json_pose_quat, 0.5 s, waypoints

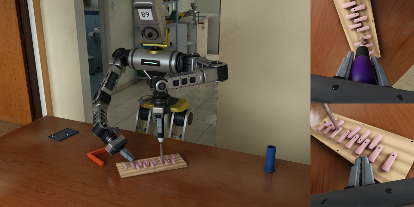R 524 101 30, 3 83 -56, 100 -3 0, 2. L 471 232 187, 0 0 -100, -97 -26 0, 34. Base. Camera 1817 891 829, -84 -43 -33, -45 89 -2
{"right": {"position": [0.524, 0.101, 0.030], "rotation": [0.324, -0.634, -0.616, -0.336], "gripper": 0.002}, "left": {"position": [0.471, 0.232, 0.187], "rotation": [0.000, -0.793, 0.609, 0.003], "gripper": 0.034}, "base": [0.000, 0.000, 0.000]}

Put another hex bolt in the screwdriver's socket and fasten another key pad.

{"right": {"position": [0.524, 0.097, 0.033], "rotation": [0.320, -0.636, -0.617, -0.334], "gripper": 0.004}, "left": {"position": [0.471, 0.232, 0.258], "gripper": 0.024}}
